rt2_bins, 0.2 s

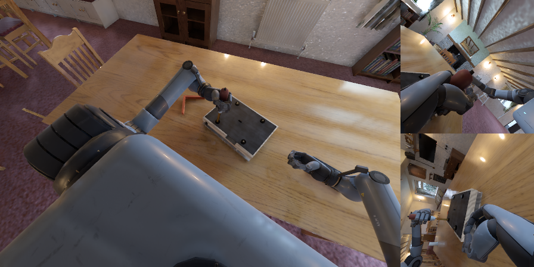R 445 -167 110, -50 86 8, 72 47 -51, 0, tips 17 39 107, 24 50 109, 6 44 72, -13 41 65. L 407 138 237, -76 -64 0, -64 76 -1, 0, tips 37 -58 105, 24 -37 70, 6 -36 70, -12 -32 64. Base. Head 35 62. Camera 102 36 650, 38 27 -88, 57 -82 0

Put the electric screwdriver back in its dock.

0 128 128 128 128 128 128 255 128 128 128 128 128 128 128 128 128 128 128 128 128 128 128 128 128 128 255 128 128 128 128 128 127 128 128 128 128 128 128 128 128 128 128 128
